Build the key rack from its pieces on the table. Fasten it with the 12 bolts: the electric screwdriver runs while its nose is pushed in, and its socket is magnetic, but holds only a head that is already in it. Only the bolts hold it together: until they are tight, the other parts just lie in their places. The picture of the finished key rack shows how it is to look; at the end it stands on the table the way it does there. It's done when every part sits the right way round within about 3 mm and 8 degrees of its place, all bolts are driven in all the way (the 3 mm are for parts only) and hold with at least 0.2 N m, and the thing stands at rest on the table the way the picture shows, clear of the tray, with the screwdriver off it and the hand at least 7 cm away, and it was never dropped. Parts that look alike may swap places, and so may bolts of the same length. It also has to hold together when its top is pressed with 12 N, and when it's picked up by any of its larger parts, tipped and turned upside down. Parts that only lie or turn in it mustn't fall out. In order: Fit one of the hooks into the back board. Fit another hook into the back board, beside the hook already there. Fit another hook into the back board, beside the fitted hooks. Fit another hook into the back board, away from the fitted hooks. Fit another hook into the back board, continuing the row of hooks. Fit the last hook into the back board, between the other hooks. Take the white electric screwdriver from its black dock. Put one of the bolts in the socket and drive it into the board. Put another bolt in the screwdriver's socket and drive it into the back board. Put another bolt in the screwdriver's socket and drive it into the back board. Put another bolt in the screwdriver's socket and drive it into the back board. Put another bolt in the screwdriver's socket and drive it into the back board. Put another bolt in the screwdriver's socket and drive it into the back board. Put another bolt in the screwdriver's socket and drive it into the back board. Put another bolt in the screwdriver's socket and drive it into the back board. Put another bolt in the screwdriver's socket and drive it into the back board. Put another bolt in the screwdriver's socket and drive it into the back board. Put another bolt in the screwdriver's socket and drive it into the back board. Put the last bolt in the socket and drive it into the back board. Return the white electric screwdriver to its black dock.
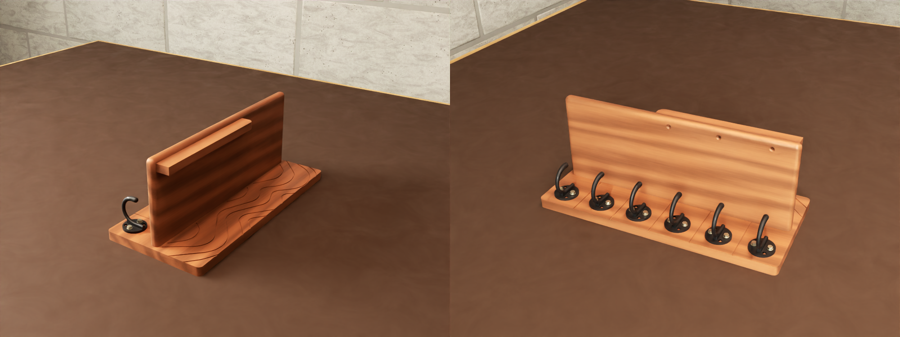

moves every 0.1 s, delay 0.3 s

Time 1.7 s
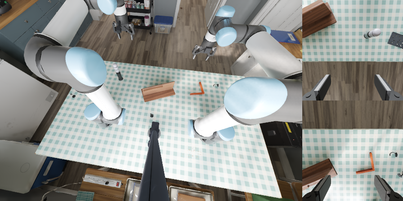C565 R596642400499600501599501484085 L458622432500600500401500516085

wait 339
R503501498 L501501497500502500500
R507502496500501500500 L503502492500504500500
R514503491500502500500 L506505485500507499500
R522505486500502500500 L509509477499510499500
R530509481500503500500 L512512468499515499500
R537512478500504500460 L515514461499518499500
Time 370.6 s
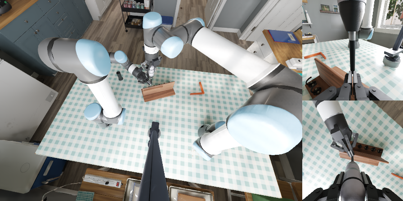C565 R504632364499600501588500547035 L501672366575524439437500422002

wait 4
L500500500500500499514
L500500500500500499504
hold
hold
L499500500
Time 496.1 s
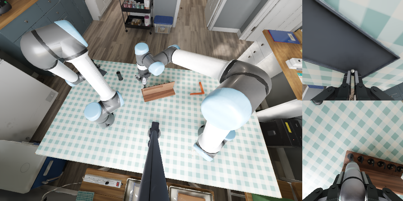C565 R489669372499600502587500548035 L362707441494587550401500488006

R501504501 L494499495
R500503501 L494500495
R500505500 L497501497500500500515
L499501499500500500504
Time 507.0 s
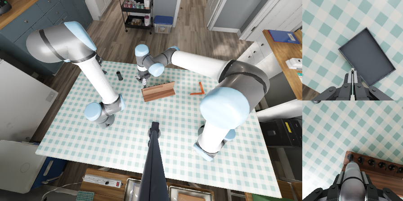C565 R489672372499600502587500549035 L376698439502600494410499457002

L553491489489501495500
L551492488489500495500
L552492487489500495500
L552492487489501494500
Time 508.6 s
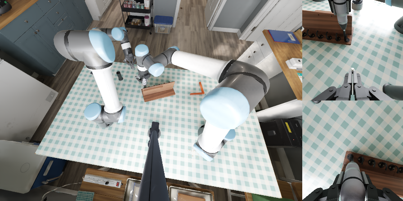C565 R489672372499600502587500548035 L465679414523575437407497463002

L552493487489500494500
L552493487489500494500
L552494485489500495500
L551495482490499495500
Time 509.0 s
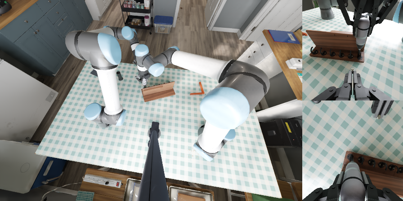C565 R489672372499600502587500548035 L487675407527562427407498464002

L549497477490499495500
L545499472491499495500
L538501466492500495500
L530503462494500496500
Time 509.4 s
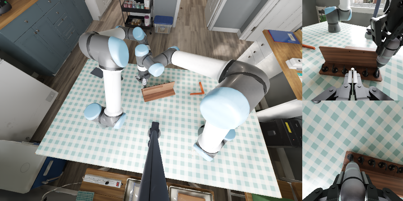C565 R489672372499600502587500548035 L509672399530549418406499465002

L521505463496499498500
L513507465
L506508472
L503507479
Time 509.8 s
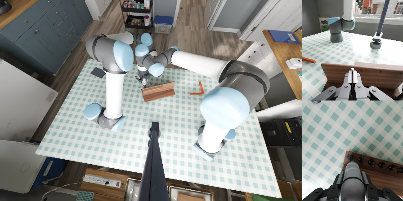C565 R489672373499600502587500548035 L524672383532538413406500465002

L501506488
L501505494
hold
hold
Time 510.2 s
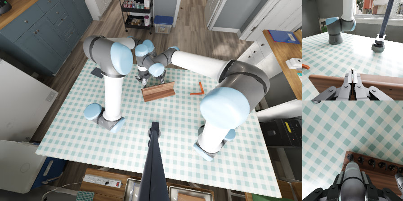C565 R489672372499600502587500549035 L527675372533537413406500465002

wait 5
L500501500
L500502501
L500502501
L500502500
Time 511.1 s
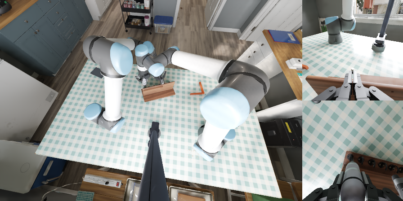C565 R489672372499600502587500549035 L527676371533538413406500465002

L500503500
L500503500
L500502500
L500503499
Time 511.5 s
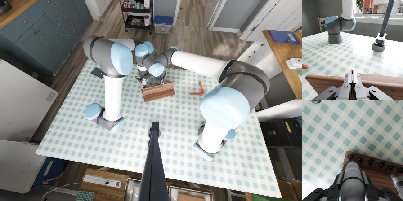C565 R489672373499600502587500549035 L527677371533538413406500465002

R500499500 L500500500
hold
hold
hold
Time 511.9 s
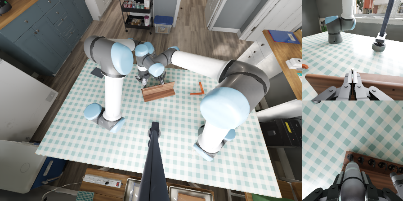C565 R489672373499600502587500549035 L527678372533537413407500465002

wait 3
R500501500 L500500499
R500499500
R500496500 L501501500
R500492500
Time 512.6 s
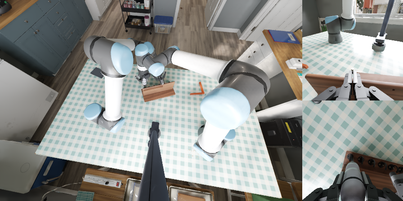C565 R489671372499600502587500549035 L527678371533538413406500465002

R500486500 L500501500
R500479501
R500476500
R500475499
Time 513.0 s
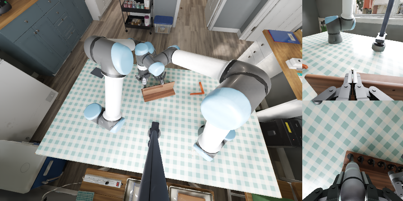C565 R490669372499600502587500548035 L527678371533537413406500465002

R500479499
R499485500
R499491500
R500495500
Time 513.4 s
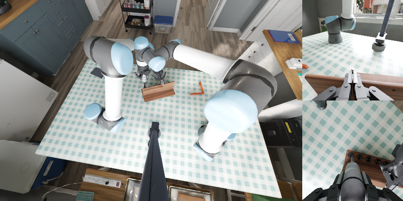C565 R490660372499600502587500549035 L527678371533538413406500465002

hold
hold
hold
hold
